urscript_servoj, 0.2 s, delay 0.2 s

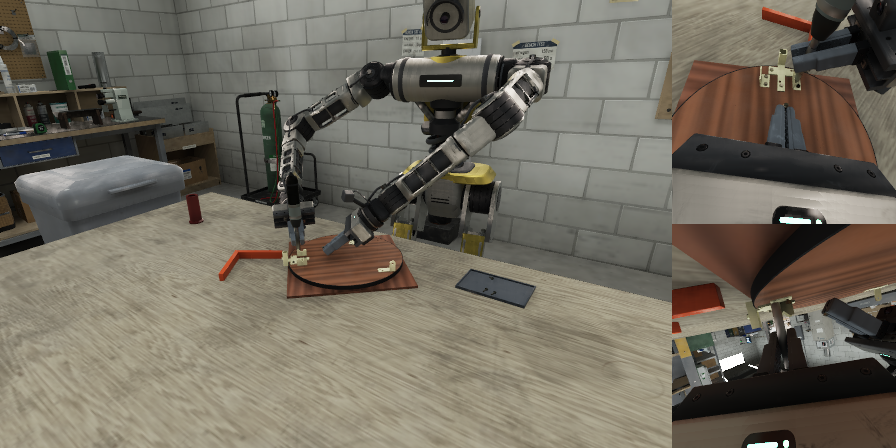R joints 30 58 -63 88 -5 10 -118, 521 -230 68, 72 59 -37, -63 78 2, 11. L joints 80 -3 -131 69 -11 -8 -68, 493 -155 44, 35 -70 -62, -90 -44 -1, 2. Torso joints 434. Base. Camera 1280 328 481, -80 -47 -37, -49 87 -4
servoj([0.5152, 1.0084, -1.0919, 1.5407, -0.0936, 0.1742, -2.0511]) # right
rq_move(230) # right
servoj([1.3986, -0.0477, -2.2908, 1.2082, -0.1892, -0.1435, -1.1836]) # left
rq_move(251) # left
set_torso([0.434])
set_base([0.000, 0.000, 0.0000])

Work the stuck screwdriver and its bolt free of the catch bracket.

servoj([0.6582, 1.0135, -1.2379, 1.4350, -0.1535, 0.3686, -1.9781]) # right
rq_move(242) # right
rq_move(255) # left
set_base([0.000, 0.000, -0.0002])
